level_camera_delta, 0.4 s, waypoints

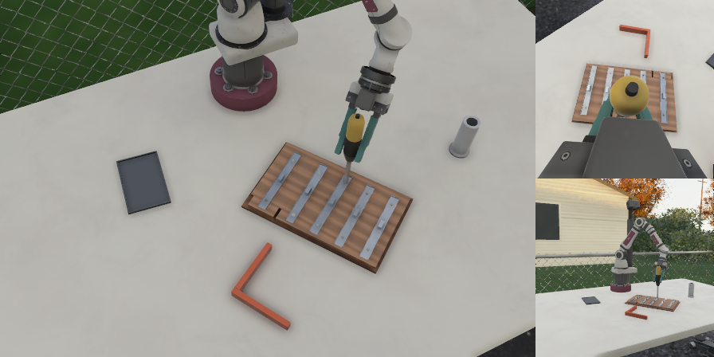R 167 924 690, -29 78 -55, -88 1 47, 32. Camera 1071, 0 83 56, 100 0 0

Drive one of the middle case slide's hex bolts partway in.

R500496498502497501468
